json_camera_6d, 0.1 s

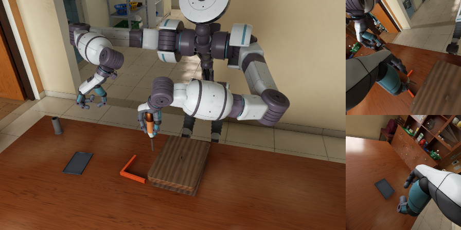R -370 -35 1303, 2 83 56, -97 15 -19, 16, tips 24 32 134, 26 84 135, 9 54 93. L -93 64 1190, 3 87 49, 68 34 -65, 24, tips 22 -35 153, 34 -79 154, 9 -79 154. Base. Camera 971, -2 -83 -56
{"right": {"position": [-0.370, -0.035, 1.303], "rotation": [0.238, 0.543, -0.806, -0.971, 0.150, -0.185], "gripper": 0.016, "thumb": [0.024, 0.032, 0.134], "index": [0.026, 0.084, 0.135], "middle": [0.009, 0.054, 0.093]}, "left": {"position": [-0.093, 0.064, 1.190], "rotation": [0.733, -0.350, 0.583, 0.679, 0.338, -0.651], "gripper": 0.024, "thumb": [0.022, -0.035, 0.153], "index": [0.034, -0.079, 0.154], "middle": [0.009, -0.079, 0.154]}, "base": [0.000, 0.000, 0.000]}

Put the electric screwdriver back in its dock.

{"right": {"position": [-0.371, -0.034, 1.303], "rotation": [0.238, 0.542, -0.806, -0.971, 0.151, -0.185], "gripper": 0.017, "thumb": [0.024, 0.032, 0.134], "index": [0.026, 0.084, 0.135], "middle": [0.009, 0.054, 0.093]}, "left": {"position": [-0.139, 0.080, 1.165], "rotation": [0.652, -0.393, 0.649, 0.757, 0.292, -0.584], "gripper": 0.008, "thumb": [0.023, -0.059, 0.145], "index": [0.031, -0.067, 0.150], "middle": [0.008, -0.069, 0.150]}, "base": [0.000, 0.000, 0.000]}
